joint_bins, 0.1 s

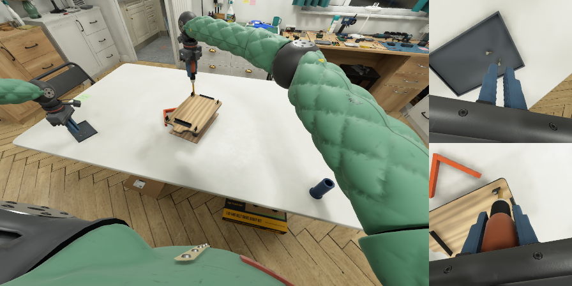R joints 93 -13 -91 46 -86 88 -8, 894 335 220, 1 4 -100, 92 -40 -1, 34. L joints 13 105 -44 98 102 -59 -70, 507 834 54, -1 0 -100, -92 -39 1, 11. Torso joints 609. Camera 137 29 604, 63 15 -76, 24 -97 1

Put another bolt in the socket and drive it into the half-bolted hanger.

128 128 128 128 128 128 128 0 128 128 128 128 128 128 128 25 128
